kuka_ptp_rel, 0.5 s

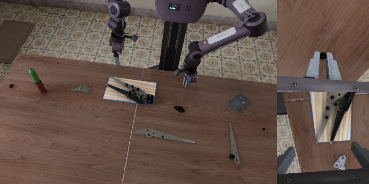R joints 137 58 -134 117 -78 20 52, 423 -294 254, -1 1 -100, 100 0 -1, 110. L joints 97 25 -125 108 -58 -3 -72, 403 96 54, 1 0 -100, -89 -46 -1, 12. Torso joints 726. Base. Camera 1292 -69 1170, -57 -8 -81, -15 99 1

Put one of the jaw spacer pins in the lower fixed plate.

L: PTP_REL {A1 0.75, A2 0.35, A3 0.48, A4 0.71, A5 -0.65, A6 0.50, A7 0.35}
L: GRIP(0.2)
